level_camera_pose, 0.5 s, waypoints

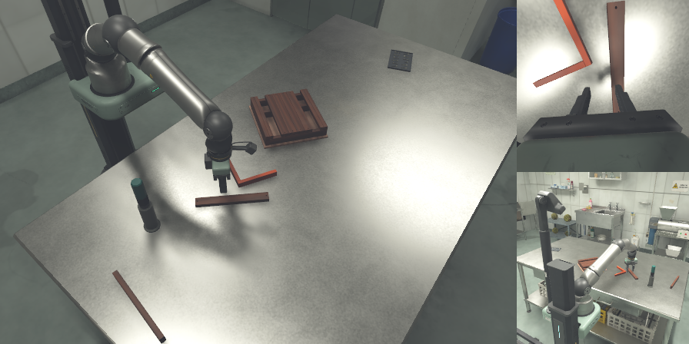R -102 879 736, 0 100 0, 10 0 -100, 46. Base. Camera 933, 0 75 66, 100 0 0
R475720434500600500510500400046 B500500500

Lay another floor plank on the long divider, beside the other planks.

R478726426500600500511500401040
